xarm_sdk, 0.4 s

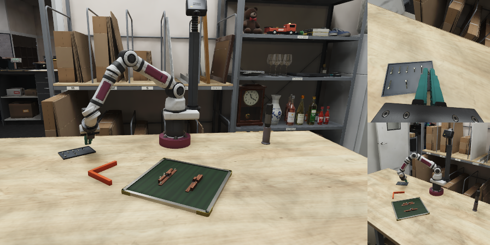R 75 -432 807, -64 -26 -73, -38 93 0, 6. Camera 1264 -126 1212, -96 13 -25, 13 99 2
arm.set_servo_cartesian([74.5, -431.9, 806.6, 180.0, -43.5, -157.8])
arm.set_gripper_position(59)

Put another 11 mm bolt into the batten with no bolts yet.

arm.set_servo_cartesian([144.7, -376.7, 831.7, 176.9, -28.5, -153.9])
arm.set_gripper_position(0)
